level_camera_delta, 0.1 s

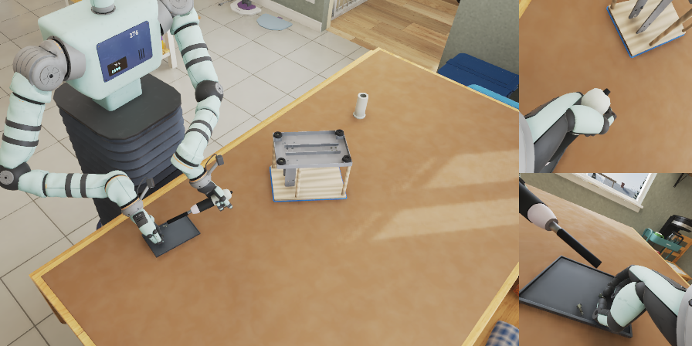R -284 1132 822, 35 93 13, 38 -1 -93, 2, tips 15 29 90, 15 50 91, 5 37 62. L -85 1055 854, 53 44 -73, -6 -84 -54, 0, tips 30 -55 85, 16 -30 60, 4 -29 59. Base. Camera 1892, 1 72 69, 100 -1 0

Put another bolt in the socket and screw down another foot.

R500504500500500500498t500505498i501494498m500500497 L500500500500500501500t498491494i502492481m500489487 B500500500
